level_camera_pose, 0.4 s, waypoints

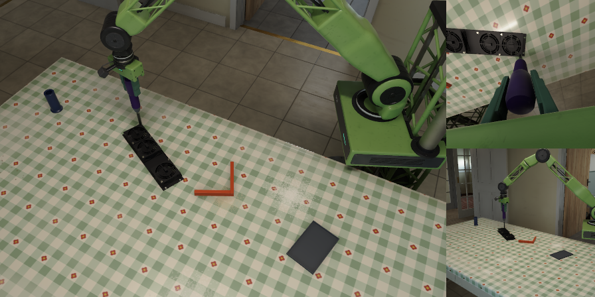R -311 890 964, 0 100 1, -81 -1 59, 37. Base. Camera 1084, 0 78 63, 100 0 0
R422722491500600501419499559037 B500500500

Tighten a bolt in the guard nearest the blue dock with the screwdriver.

R422723491499600501419499559027
